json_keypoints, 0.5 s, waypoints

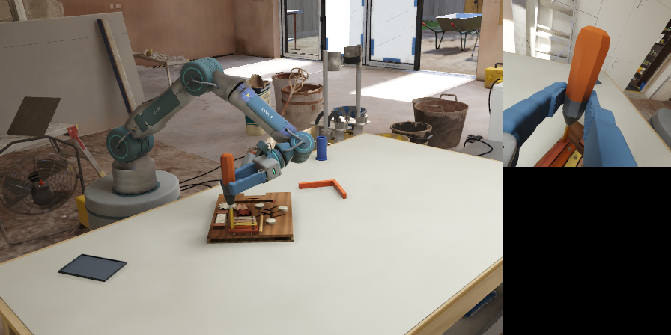R 582 -17 168, -26 -93 -25, -96 27 0, 33. Base. Camera 1688 -878 713, -71 62 -34, 67 74 -5
{"arm": {"points": [613.1, 94.5, 198.3, 607.5, -24.5, 168.0, 556.1, -10.1, 168.1]}, "base": [0.0, 0.0, 0.000]}

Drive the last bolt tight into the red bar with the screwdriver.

{"arm": {"points": [614.2, 94.9, 197.9, 601.7, -22.2, 167.7, 563.6, -11.6, 167.9]}}
